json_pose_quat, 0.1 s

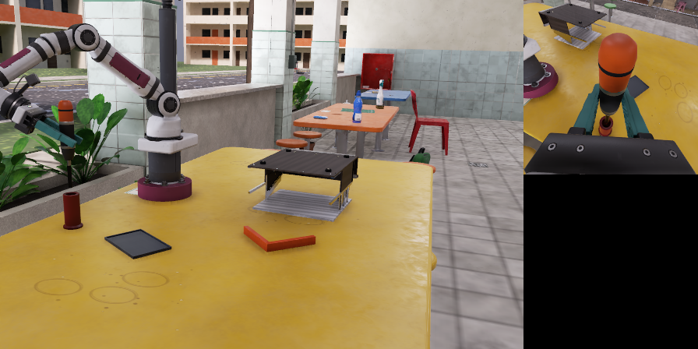R -44 -356 982, 81 30 -50, 34 -94 0, 34. Camera 773 -1317 1193, -31 92 -23, 94 33 3
{"arm": {"position": [-0.044, -0.356, 0.982], "rotation": [0.086, -0.853, -0.153, -0.492], "gripper": 0.034}}

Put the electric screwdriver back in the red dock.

{"arm": {"position": [-0.045, -0.355, 0.970], "gripper": 0.001}}
